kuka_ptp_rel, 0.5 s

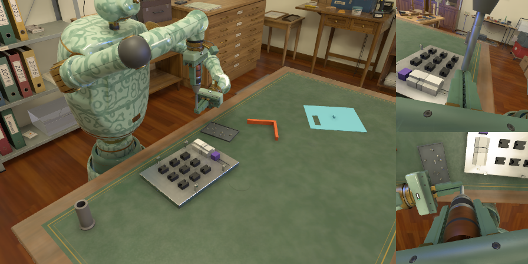R joints 126 4 -91 90 -103 111 51, 435 50 280, 1 0 -100, -1 -100 0, 38. L joints 60 53 -69 109 -48 49 -101, 436 59 139, -9 -98 -16, -100 9 0, 2. Torso joints 230. Base. Camera 930 -903 775, -38 73 -57, 89 45 -1

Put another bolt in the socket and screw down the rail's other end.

R: PTP_REL {A1 -1.81, A2 -0.16, A3 1.75, A4 -0.55, A5 -2.66, A6 2.35, A7 40.36}
R: GRIP(27.7)
L: PTP_REL {A1 0.68, A2 0.26, A3 -0.40, A4 0.38, A5 -0.99, A6 -0.25, A7 1.20}
L: GRIP(0.0)
